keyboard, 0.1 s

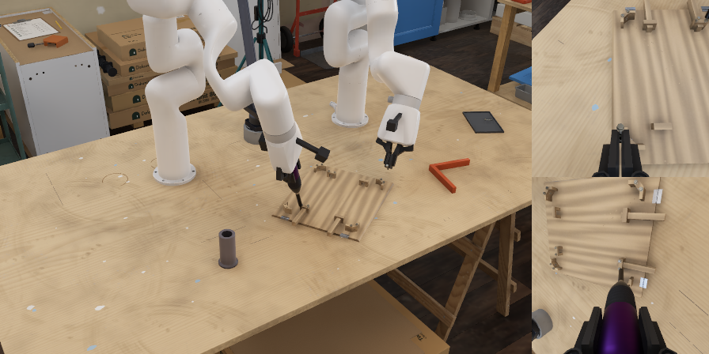R 60 803 1292, 20 91 36, -33 41 -85, 35. L 345 886 1474, -27 82 -51, -88 0 47, 2. Camera 983, 0 54 84, 100 0 0

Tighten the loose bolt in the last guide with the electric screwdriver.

R> r1 x34 L> x2
